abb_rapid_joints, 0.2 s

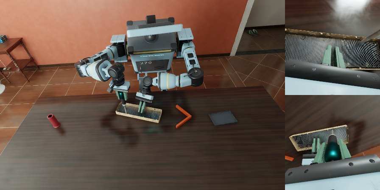R joints 128 42 -77 103 -84 104 78, 515 -204 173, 1 0 -100, -27 -96 -1, 34. L joints 114 8 -99 108 -148 75 85, 509 -101 29, 65 -31 -70, -44 -90 0, 9. Torso joints 302. Base. Camera 1240 -22 887, -72 -5 -69, 0 100 -8
T_ROB_R: MoveAbsJ [127.8,42.0,-77.1,102.9,-84.0,104.3,77.7], vmax, fine, tool0;
T_ROB_R: g_MoveTo 34.0;
T_ROB_L: MoveAbsJ [114.2,7.8,-98.9,108.4,-148.4,75.4,85.0], vmax, fine, tool0;
T_ROB_L: g_MoveTo 9.5;
Set_torso [301.7];
Set_base [0.0,0.0,0.0];

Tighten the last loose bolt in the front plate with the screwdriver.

T_ROB_R: MoveAbsJ [131.1,42.6,-79.3,102.5,-81.7,103.8,77.1], vmax, fine, tool0;
T_ROB_R: g_MoveTo 19.7;
T_ROB_L: MoveAbsJ [114.2,7.8,-99.0,108.0,-147.8,75.3,84.7], vmax, fine, tool0;
T_ROB_L: g_MoveTo 9.7;
Set_torso [299.4];
